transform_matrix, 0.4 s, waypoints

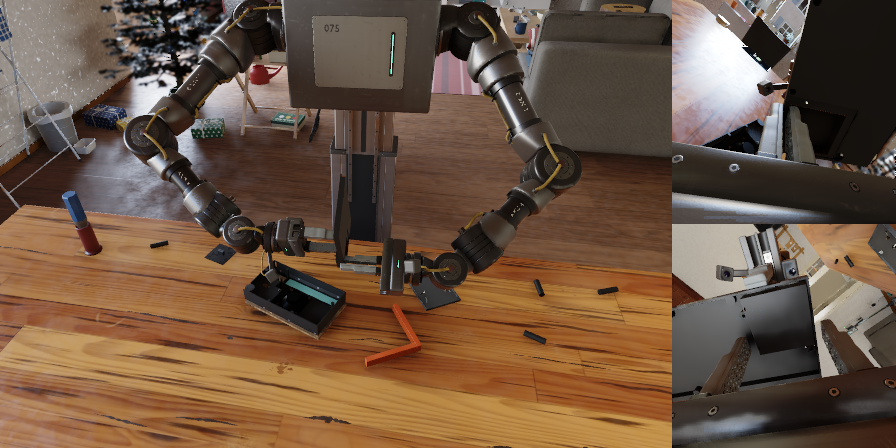R 477 -14 224, -1 100 0, -50 0 -86, 76. L 526 15 210, 1 -100 1, -86 0 50, 6. Base. Camera 1251 99 892, -78 -11 -62, -13 99 -2
right matrix: 0.863 -0.504 -0.005 0.477 0.004 -0.004 1.000 -0.014 -0.504 -0.863 -0.001 0.224; gripper: 0.076
left matrix: 0.505 -0.863 0.008 0.526 0.012 -0.002 -1.000 0.015 0.863 0.505 0.009 0.210; gripper: 0.006
base: 0.000 0.000 0.000

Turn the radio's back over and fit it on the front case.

right matrix: 0.864 -0.503 -0.006 0.478 0.005 -0.004 1.000 -0.023 -0.503 -0.864 -0.001 0.225
left matrix: 0.505 -0.863 0.008 0.527 0.013 -0.002 -1.000 0.015 0.863 0.505 0.010 0.211; gripper: 0.000
